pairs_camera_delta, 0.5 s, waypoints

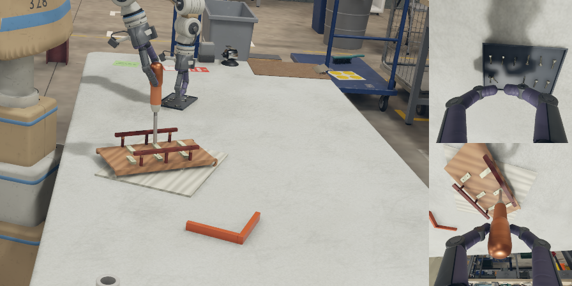R -152 -168 1841, 31 90 29, 12 -34 93, 29, tips 0 -24 145, 0 21 145. L -113 -151 2329, -11 95 29, 21 -27 94, 9, tips 0 13 130, 0 -12 130. Base. Camera 739, 9 -93 -36

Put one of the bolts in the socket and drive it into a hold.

R: position x=+2 y=-23 z=-10 grip=-14 thumb thumb_x=+0 thumb_y=+24 thumb_z=-10 index index_x=+0 index_y=-33 index_z=-17 | L: position x=+0 y=+0 z=+0 grip=-1 thumb thumb_x=+0 thumb_y=+0 thumb_z=+0 index index_x=+0 index_y=+0 index_z=+0 | base forward=+0 left=+0 turn_left=+0.0
